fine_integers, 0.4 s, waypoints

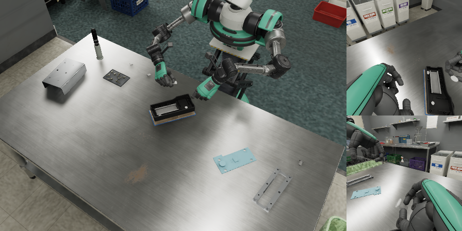R 592 -67 225, -7 69 -73, 92 33 23, 1, tips 19 35 106, 18 59 107, 6 44 66, -10 41 59, -21 40 53. L 623 96 296, -31 -42 -85, -95 22 24, 18, tips 17 -24 107, 17 -70 108, 6 -44 74, -10 -40 66, -22 -39 60. Base. Camera 1529 556 1349, -53 -35 -77, -55 83 -1
59184,-6725,22470,-13766,-21529,-8003,145,1855,3488,10610,1828,5899,10727,624,4369,6628,-983,4126,5918,-2124,4041,5340,62334,9598,29586,16785,-19876,1640,1807,1653,-2360,10661,1695,-6980,10817,573,-4353,7430,-1023,-3977,6632,-2169,-3869,5980,0,0,0

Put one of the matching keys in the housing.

59648,-1090,23176,-17160,-16892,-9325,51,1842,3688,10547,1877,5621,10572,618,4372,6693,-991,4143,5906,-2071,4042,5405,61743,8369,29236,14658,-21327,2560,1808,1650,-2342,10660,1694,-6982,10812,570,-4356,7442,-1032,-4000,6553,-2108,-3943,5907,-3,1,-1
